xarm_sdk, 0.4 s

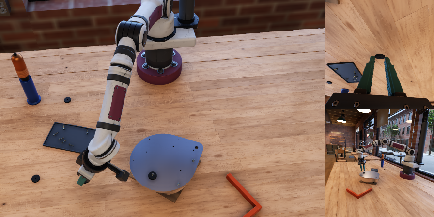R 453 -270 37, -22 -34 -91, 83 -56 0, 23. Camera 985 -111 954, -64 8 -77, 12 99 0
arm.set_servo_cartesian([453.3, -270.1, 37.0, 179.8, 24.0, 56.0])
arm.set_gripper_position(241)

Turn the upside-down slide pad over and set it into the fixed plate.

arm.set_servo_cartesian([436.4, -254.5, 40.5, 180.2, -9.3, 50.7])
arm.set_gripper_position(4)
